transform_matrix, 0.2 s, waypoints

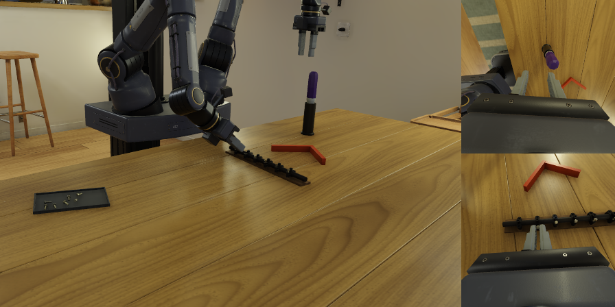R 472 -94 46, 13 75 -64, 99 -16 2, 6. L 372 338 283, -1 -1 -100, 98 -18 -1, 38. Base. Camera 1264 -976 397, -65 70 -30, 72 69 5
right matrix: 0.093 0.987 0.134 0.472 0.637 -0.162 0.754 -0.094 0.766 0.015 -0.643 0.046; gripper: 0.006
left matrix: 0.179 0.984 -0.009 0.372 0.984 -0.179 -0.009 0.338 -0.010 -0.007 -1.000 0.283; gripper: 0.038
base: 0.000 0.000 0.000

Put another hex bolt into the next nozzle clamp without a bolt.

right matrix: 0.093 0.987 0.134 0.472 0.637 -0.162 0.754 -0.091 0.766 0.015 -0.643 0.045; gripper: 0.000
